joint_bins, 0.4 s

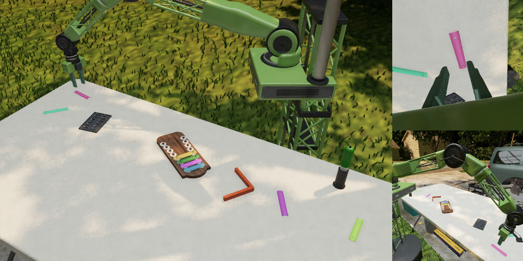R joints 12 71 64 5 52 25, 1040 -192 66, -10 9 -99, -65 -76 -1, 40. Torso joints 791. Base. Camera 482 1664 1123, -2 -81 -59, -100 2 1

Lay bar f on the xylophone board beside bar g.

131 142 104 140 167 120 97 128 128 128 128
